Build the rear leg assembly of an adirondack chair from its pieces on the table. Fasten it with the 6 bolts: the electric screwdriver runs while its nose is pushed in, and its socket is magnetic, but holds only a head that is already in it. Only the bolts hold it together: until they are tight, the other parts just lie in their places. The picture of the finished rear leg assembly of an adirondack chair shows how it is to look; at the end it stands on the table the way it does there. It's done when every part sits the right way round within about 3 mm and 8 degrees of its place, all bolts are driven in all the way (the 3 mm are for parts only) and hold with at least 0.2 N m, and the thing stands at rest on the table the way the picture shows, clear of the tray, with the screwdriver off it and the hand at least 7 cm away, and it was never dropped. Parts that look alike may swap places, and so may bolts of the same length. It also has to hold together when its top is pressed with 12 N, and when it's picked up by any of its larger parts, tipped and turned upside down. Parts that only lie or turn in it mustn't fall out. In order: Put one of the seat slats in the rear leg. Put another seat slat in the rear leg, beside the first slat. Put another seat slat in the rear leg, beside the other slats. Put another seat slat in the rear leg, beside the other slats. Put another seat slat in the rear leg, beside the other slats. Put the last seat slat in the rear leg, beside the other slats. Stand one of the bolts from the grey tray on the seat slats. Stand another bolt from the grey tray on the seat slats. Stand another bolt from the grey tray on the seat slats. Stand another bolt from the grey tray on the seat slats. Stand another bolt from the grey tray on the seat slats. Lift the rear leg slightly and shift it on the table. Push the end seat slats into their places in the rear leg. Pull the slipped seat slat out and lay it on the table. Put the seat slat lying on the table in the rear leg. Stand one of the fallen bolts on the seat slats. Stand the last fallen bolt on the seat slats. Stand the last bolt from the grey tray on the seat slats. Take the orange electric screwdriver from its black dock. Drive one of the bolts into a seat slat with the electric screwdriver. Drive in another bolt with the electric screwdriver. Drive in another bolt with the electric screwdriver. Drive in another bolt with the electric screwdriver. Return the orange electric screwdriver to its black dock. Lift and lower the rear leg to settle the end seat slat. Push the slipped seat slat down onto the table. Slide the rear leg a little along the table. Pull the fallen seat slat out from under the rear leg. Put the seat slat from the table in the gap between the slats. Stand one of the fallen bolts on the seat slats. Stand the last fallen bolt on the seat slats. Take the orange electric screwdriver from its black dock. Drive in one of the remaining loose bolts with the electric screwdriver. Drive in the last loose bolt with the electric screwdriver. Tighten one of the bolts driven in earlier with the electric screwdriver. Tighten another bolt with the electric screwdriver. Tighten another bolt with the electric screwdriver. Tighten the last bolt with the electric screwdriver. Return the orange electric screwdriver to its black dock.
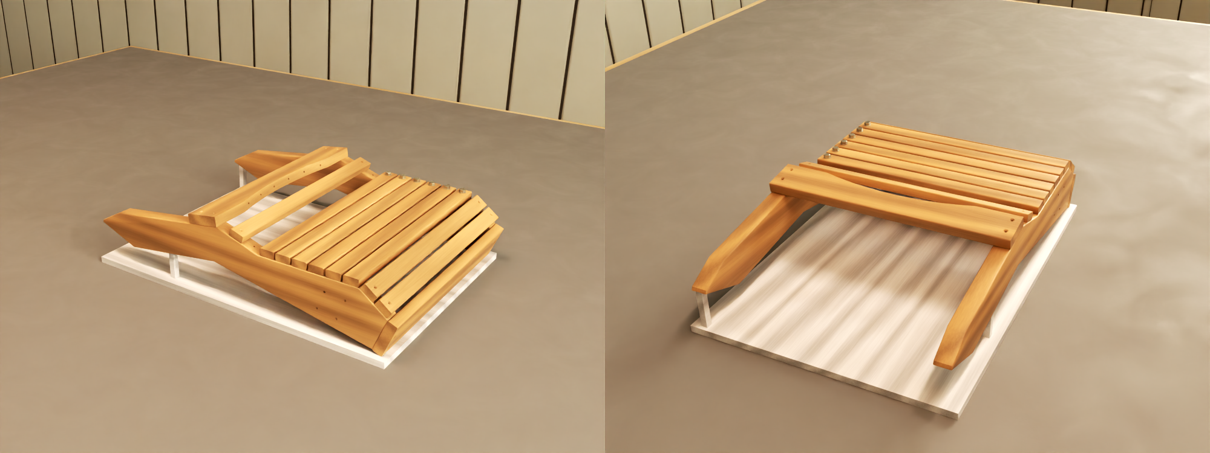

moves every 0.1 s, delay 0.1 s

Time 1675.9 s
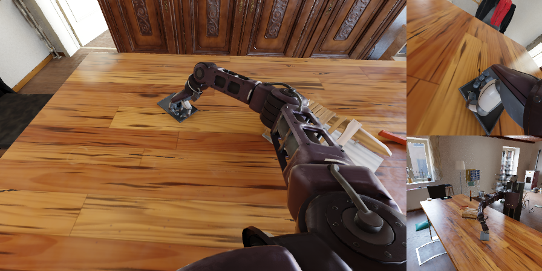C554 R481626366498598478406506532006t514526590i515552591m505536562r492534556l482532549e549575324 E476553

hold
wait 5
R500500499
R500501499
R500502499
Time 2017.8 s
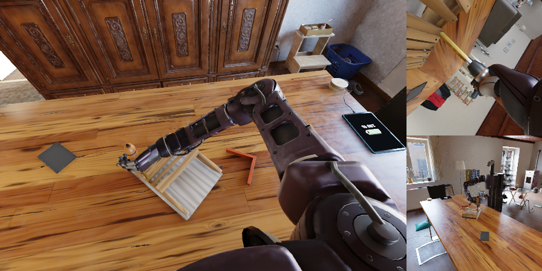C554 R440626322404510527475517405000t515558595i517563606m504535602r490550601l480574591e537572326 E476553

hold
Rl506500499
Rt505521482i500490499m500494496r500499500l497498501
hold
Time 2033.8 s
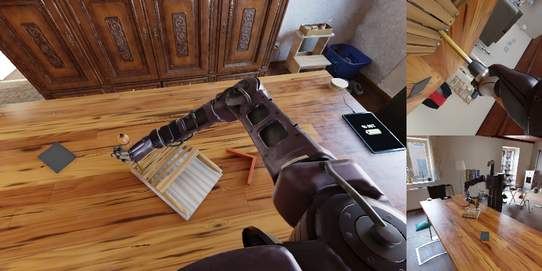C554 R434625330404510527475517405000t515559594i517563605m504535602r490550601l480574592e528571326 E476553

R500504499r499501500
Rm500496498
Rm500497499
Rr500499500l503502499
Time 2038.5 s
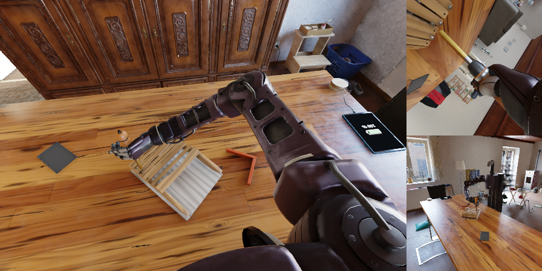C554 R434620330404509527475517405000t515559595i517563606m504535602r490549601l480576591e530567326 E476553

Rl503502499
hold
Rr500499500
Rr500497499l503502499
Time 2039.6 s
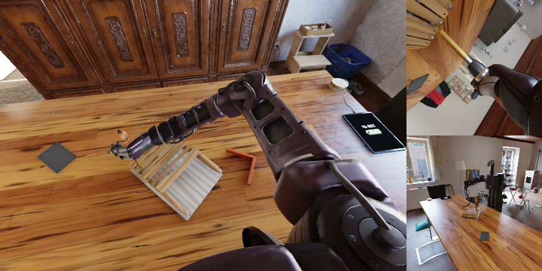C554 R434620330404509527475517405000t516559595i517563606m504534601r490552601l478576591e530567326 E476553

R499505498r500498499l503501499
R499505498r499499500l502502499
R500504498t502518486r499501500
hold
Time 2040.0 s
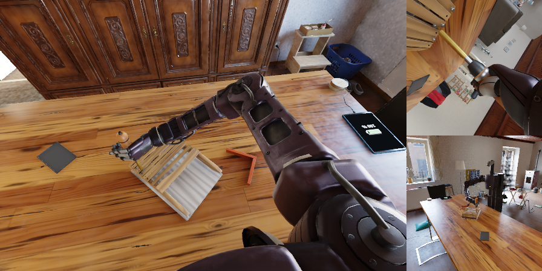C554 R434622330404509527475517405000t516559594i517563606m504535602r490550601l480575591e529569326 E476553

R500501499
Rr500499500l503502499
hold
Rl503502499
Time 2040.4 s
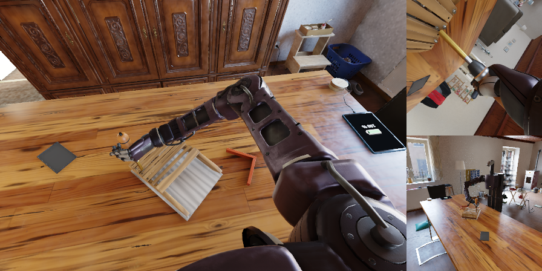C554 R434623330404509527475517405000t515559595i517563606m504535602r490551601l480576591e529569326 E476553

hold
Rr500501500l503502499
hold
Rt503519484l502501500
Rr500498499
Rr500497499
Rt502518485m500496497l502500500
Rt502518486
Rm500496498r499501501
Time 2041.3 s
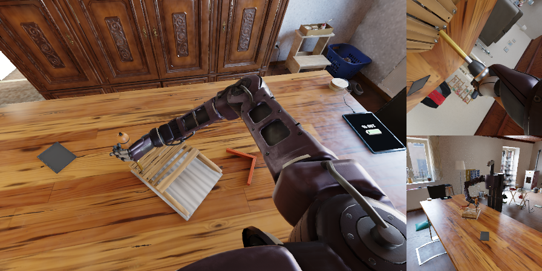C554 R434623330404509527475517405000t515559595i517563606m504534601r490549600l480576591e529569326 E476553

Rm500497499
Rt503519485r499502501
Rr500503501l502501499
Rt504520483i500490498m500494496l497498501
Rr500501500l497500501
Rr500498499l497496502
Rt502518485i500491499m500497499r500497499l505498500
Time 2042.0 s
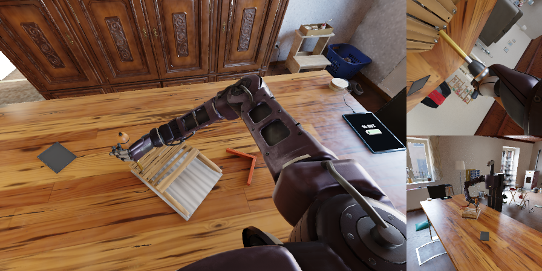C554 R434623330404509527475517405000t516559595i518563605m504534601r490553602l477576591e529569326 E476553

Rr500497499l506500499
Ri500490499r500499500l506502499
Rt502518486r500502500l503503499
Rl502503499
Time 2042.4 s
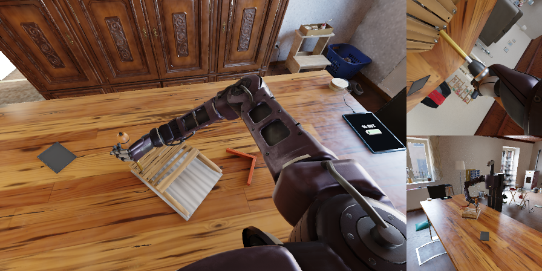C554 R434623330404509527475517405000t516559594i518563605m504535601r490550601l481573592e529569326 E476553

Rr499500500
Ri499491499r500496499l503502499
Rt502519485r500496499
Rr500498500
Rr499502501l503502499
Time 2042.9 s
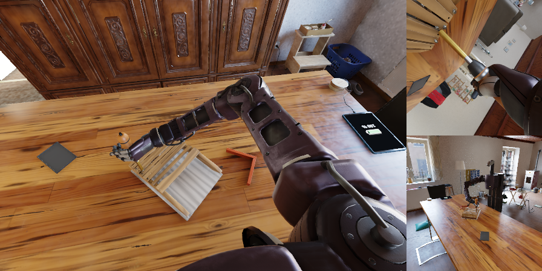C554 R434623330404509527475517405000t516559595i517563605m504535602r490549601l480576591e529569326 E476553

Rr499503501
Rt504520483i500490499m500495497r499503501l497499501
Rr500501500
Rr500499500
Rt502518485m500497498l505500500
Rl506500499
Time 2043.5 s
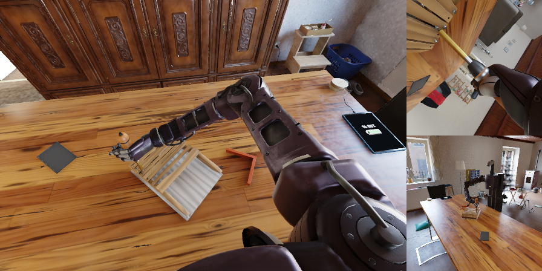C554 R434623330404509527475517405000t516559594i517563606m504534601r490552602l477576592e529569326 E476553

Rm500497499r500501500
Rt503519483i500489498m500495497l497497501
Rt503519484
Rr500498499l497497501
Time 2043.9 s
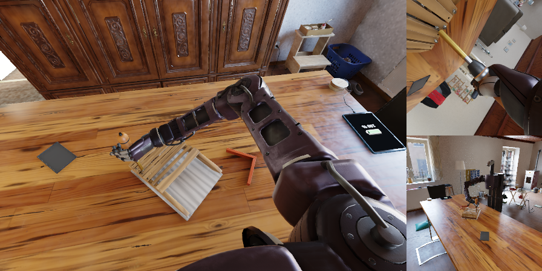C554 R434623330404509527475517405000t516559594i518563606m504535601r490552602l480574591e529569326 E476553

Rt502517486i500490499m500497499l505500499
Rr500497499l507501499
Rr500499500
Rt503519484m500495497l497498501
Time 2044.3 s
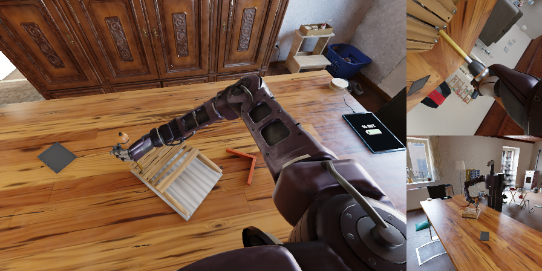C554 R434623330404509527475517405000t516559594i518563606m504535601r490550601l480573592e529569326 E476553

Rr500502501l496498501
Rt502518486m500496498l502501500
Rr500502501l506502499
Rm500497499
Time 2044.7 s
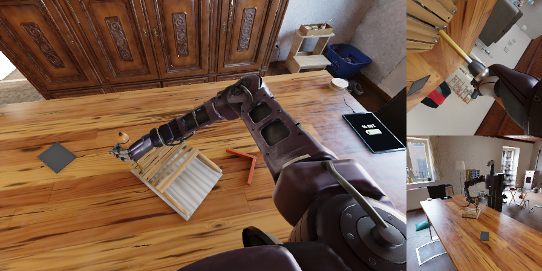C554 R434623330404509527475517405000t516559594i518563606m504534601r490551601l478572592e529569326 E476553

Rl503501499
hold
Rt502519485i499491499r499501500
Rm500496498l503502499
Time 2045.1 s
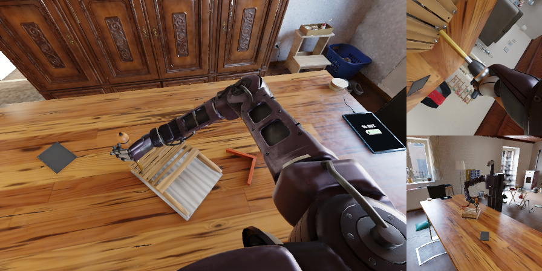C554 R434623330404509527475517405000t516559595i518563606m504535602r490551602l481573592e529569326 E476553

Rl503503499
Rr500499500
Rr500497499
hold
Rr500499500
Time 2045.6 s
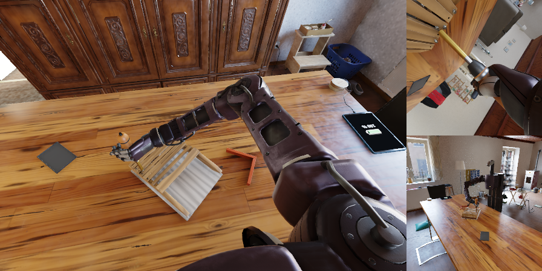C554 R434623330404509527475517405000t515559595i517563606m504535602r490551601l480575591e529569326 E476553

hold
Rl504500500
Rr499501500
Rr499502500l504500500
Rl504501499
Rr499500500l504502499
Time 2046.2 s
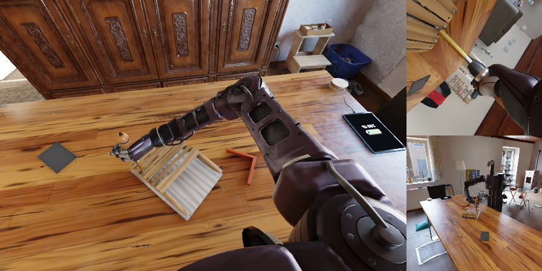C554 R434623330404509527475517405000t515559595i517563606m504535602r490552602l480574592e529569326 E476553

Rr500496499
Rt504520483i500490498m500494496l497498501
Rr500498499l497499501
Rt502519485m500496498r500502501l502500500
R501500499m500497499r500504501l506501499
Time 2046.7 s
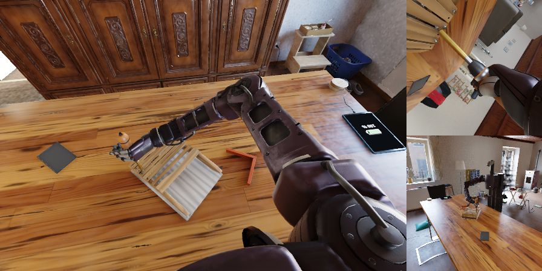C554 R434623330404509527475517405000t516559595i518563605m504534601r490549601l478574592e529569326 E476553

R501502499i500491499r500502501
R500503499
R499502498t502519484r500498499l502501500
Rr500499500
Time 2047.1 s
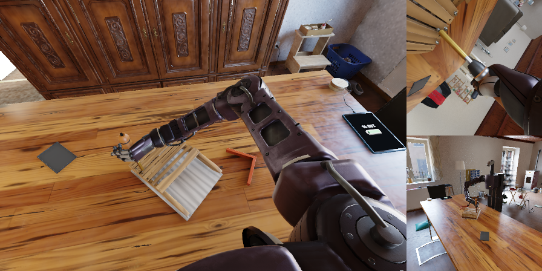C554 R434624330404509527475517405000t516559595i518563605m504535602r490552602l480575591e529570326 E476553

R500500498
R500501499t502518486l503501499
Rr499503500
R499501499
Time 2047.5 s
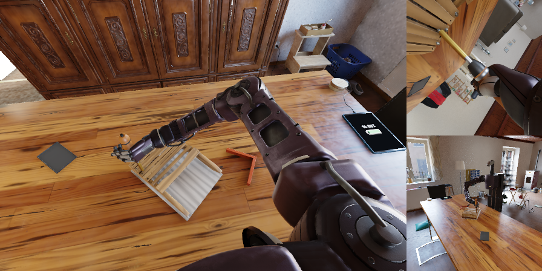C554 R434625330404509527475517405000t516559594i518563605m504535602r490550602l480574591e529570326 E476553

R500501498t502519485
R500502498r500496499
Rr500496499
R500503499
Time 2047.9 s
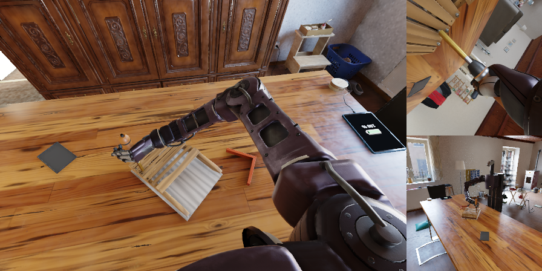C554 R434625330404509527475517405000t515559595i518563605m504535602r490552601l480574592e529571326 E476553

Rr500501500l503503499
R500503499
R500503499r500501500
R499504499r500497499
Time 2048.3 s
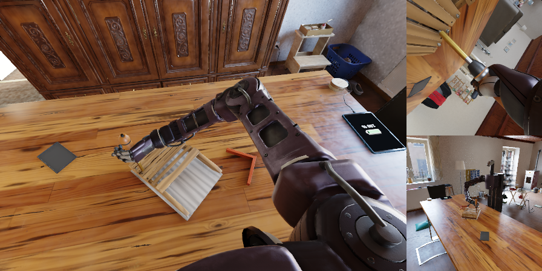C554 R434625330404509527475517405000t515559595i518563605m504535602r490551601l480574591e528571326 E476553

hold
hold
Rr499500500l503500500
Rr499501501
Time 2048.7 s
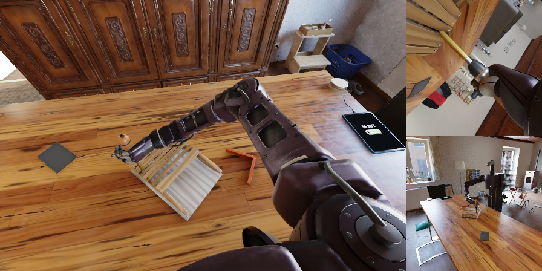C554 R434626330404510527475517405000t515559595i518563605m504535602r490549600l480575591e528571326 E476553

R501501499
R501499499r500502501l503502499
R501498499r500504501
R500497498
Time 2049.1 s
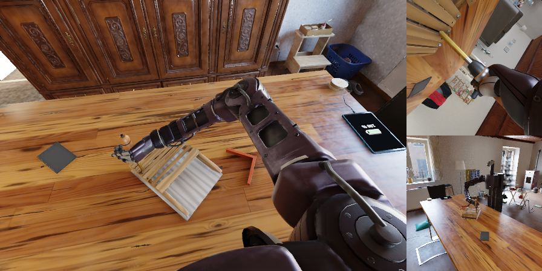C554 R434626330404510527475517405000t515559595i518563605m504535602r490549601l480575591e528571326 E476553

R500496498r499500500
R500495498t503519484r500496499l504501499e504501500
R500494499l504502499
R500493498t504520482m500494496r500499500l497500501
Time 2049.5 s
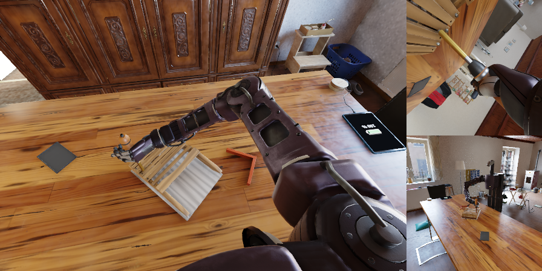C554 R434625330404509527475517405000t515559595i518563605m504535602r490551601l480577591e529570326 E476553

R500493498t504520483r499503501
R499492499
R499493499t502518486i499490499m500497499l505498500
R499493498t502518485r500499500l507498500
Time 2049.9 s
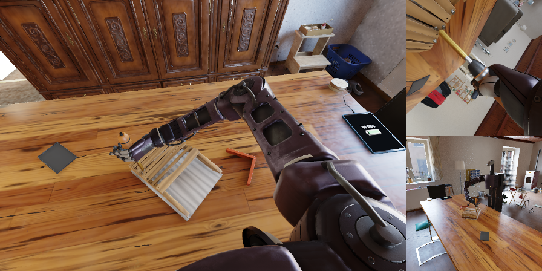C554 R435623330404509527475517405000t516559594i518563605m504534601r490552602l477576591e530570326 E476553

R500495498
R500496499t504520482m500495496l497497501
Rt503519484m500496497r500503500l502501500
Rt503518485l503500500
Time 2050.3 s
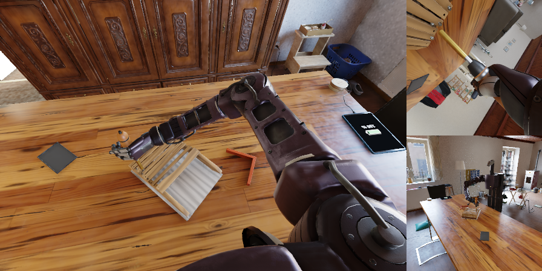C554 R435621330404509527475517405000t516559594i517563606m504535601r490550601l480575591e531568326 E476553

Ri500489498m500497499r500502500
Rr500496499
Rt502518485i500490498m500497499l502501499
hold
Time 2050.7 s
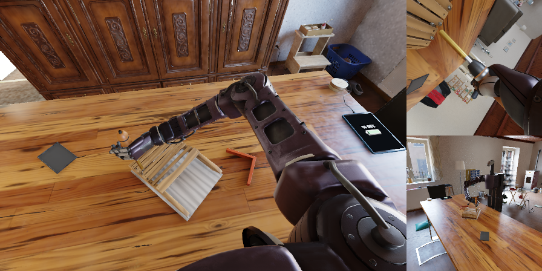C554 R435621330404509527475517405000t516559594i518563605m504535601r490552601l481574591e531568326 E476553

Rt502518486i499490499r500501501
Rm500496498r499504501l503503499
hold
Rt502519485
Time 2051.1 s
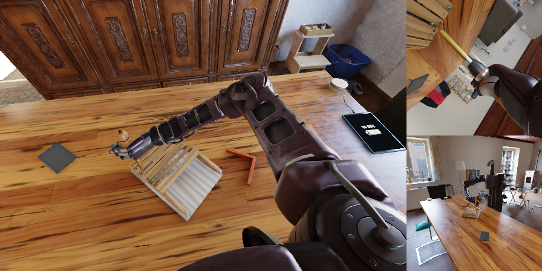C554 R435621330404509527475517405000t516559595i517563605m504535601r490551601l480574592e531568326 E476553

Ri500491499r500496499l503502499
Rl503500500
hold
Rr500501500l503502499
Rr500503501l503501499
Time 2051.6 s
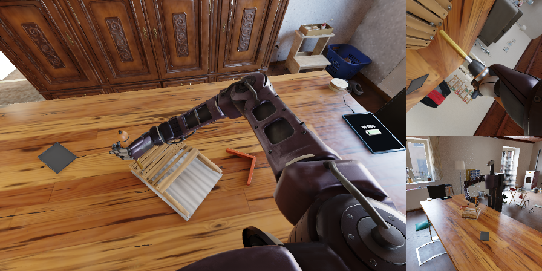C554 R435621330404509527475517405000t515559595i517563606m504535601r490549601l480575591e531568326 E476553

hold
Rm500497498r500498500l503503499
Rt504520482i500490498m500495496l497496501
Rr500498499
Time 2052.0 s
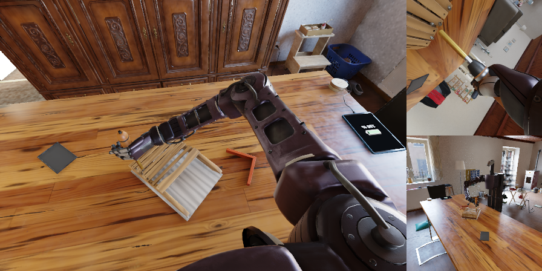C554 R435621330404509527475517405000t515559595i517563606m504535601r490551602l480577591e531568326 E476553

Rt503519484i500491499m500497499r499503501l502500500
Rt502518486i500489499l505504498
Rt502517486r499502500
Rr500499499
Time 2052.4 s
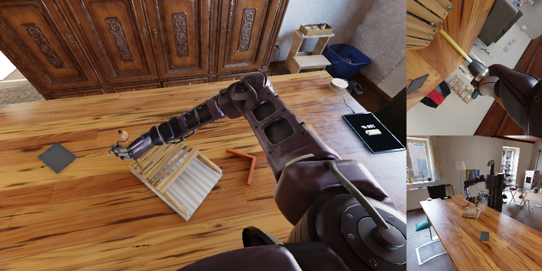C554 R435621330404509527475517405000t516559595i518563605m504535601r490553602l480574591e531568326 E476553

Rt502519485i499490499m500496498r500496499
Rt504520483i500490498m500494496r500495499l497497501
hold
Rt503519484m500496498r500501500l503499500
Rt502519485m500497499r500505501
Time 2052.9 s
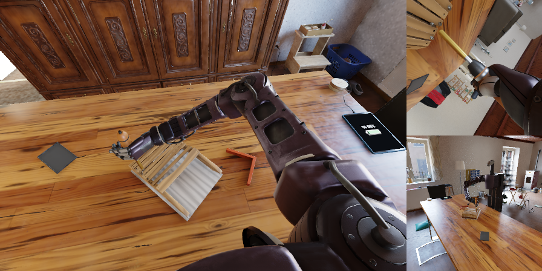C554 R435621330404509527475517405000t516559595i518563605m504534601r490549601l478572592e531568326 E476553

Ri499490499l506501499
Rt502518485i499491499r499500500l503501499
Rt502519484r500496499
hold
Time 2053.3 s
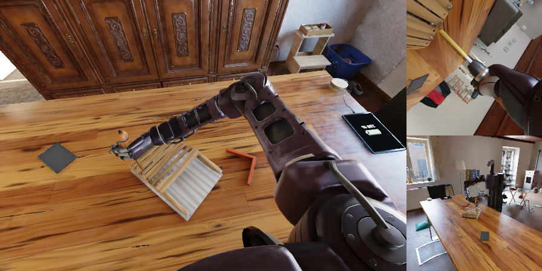C554 R435621330404509527475517405000t516559595i518563605m504535601r490552601l480574591e531568326 E476553

Rt504520483i500490499m500495497r500498500l497498501
Rr499502501
Rr499504501
Rt502518485m500497499r500504501l505501499
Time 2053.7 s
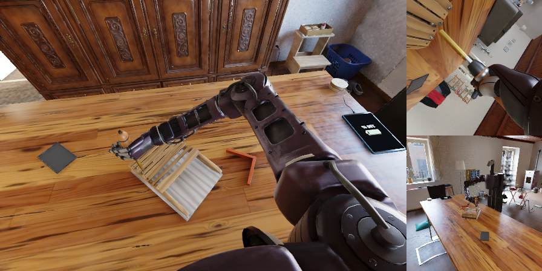C554 R435621330404509527475517405000t516559594i518563606m504534601r490550601l477572592e531568326 E476553

R499500498r500502500l507501499
R499502498r500497499l506501499
R499504499m500496498r500496499l503501499
R499505499r500496499l503501499
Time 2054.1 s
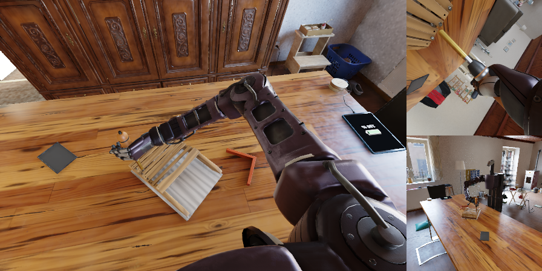C554 R434621330404509527475517405000t516559594i518563606m504535602r490551601l481573592e531569326 E476553

R499505499r499500500
R499504499t503519483m500494496r500502501l497499501
R500503499r500503501
Rt503519484
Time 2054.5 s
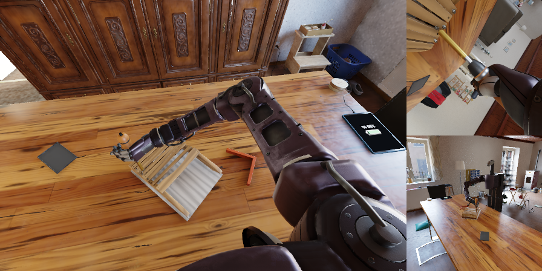C554 R434623330404509527475517405000t516559594i518563606m504535602r490550601l480573592e530570326 E476553

Rt502517486m500497499l506501499
Rt501517486m500498499r500499499
Rr500498499l506502499
Rr500497499l503502499
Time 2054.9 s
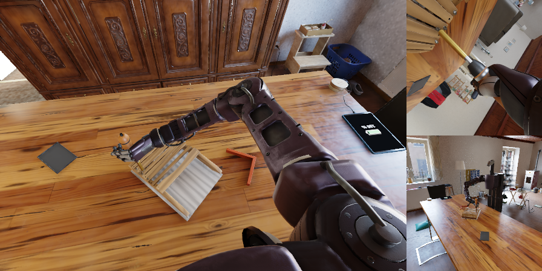C554 R434624330404509527475517405000t516559594i518563606m504535601r490551601l481574592e530571326 E476553

Rr500497499
Rr500499500
Rr499500500
hold
Rr499501500
Rt502517486
Rr500499500
Rr500498500
Rt503519484m500495497l497498501
Rt502518486m500496498r500501500l502500500
Rr500503501l503500500
Rm500497499l505501499
